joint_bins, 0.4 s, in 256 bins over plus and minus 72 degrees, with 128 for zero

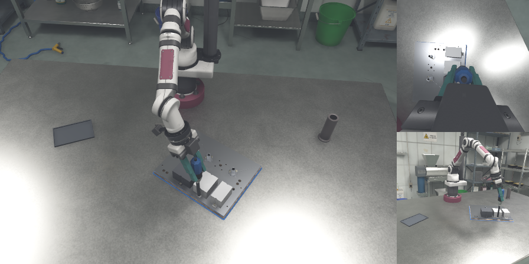R joints -3 39 81 8 63 -85, 502 110 167, 14 34 -93, 85 -52 -6, 30. Camera 1034 167 965, -65 -7 -76, -10 99 0

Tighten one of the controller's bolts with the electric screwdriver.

128 129 128 129 127 127 2
